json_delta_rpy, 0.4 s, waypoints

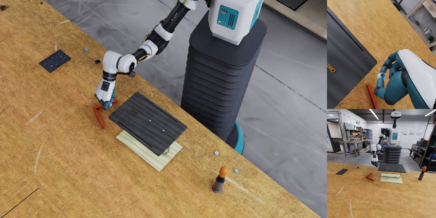R 541 -335 198, -4 3 -100, 99 10 -4, 5, tips 17 33 106, 19 60 108, 6 45 63, -10 43 56, -22 42 51. Base. Camera 1414 330 1703, -53 -24 -81, -47 88 5

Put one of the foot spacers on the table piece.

{"arm": {"position": {"x": 33.7, "y": 51.4, "z": -2.6}, "rotation": {"roll": -1.4, "pitch": -2.6, "yaw": 8.7}, "grip": 0.00, "thumb": {"thumb_x": -0.2, "thumb_y": 3.1, "thumb_z": -1.3}, "index": {"index_x": 0.7, "index_y": -5.5, "index_z": -2.3}, "middle": {"middle_x": 0.0, "middle_y": -0.8, "middle_z": 0.7}, "ring": {"ring_x": -0.1, "ring_y": 0.3, "ring_z": -0.2}, "little": {"little_x": 0.4, "little_y": 0.0, "little_z": 0.0}}, "base": {"forward": 0.0, "left": 0.1, "turn_left": 0.0}}
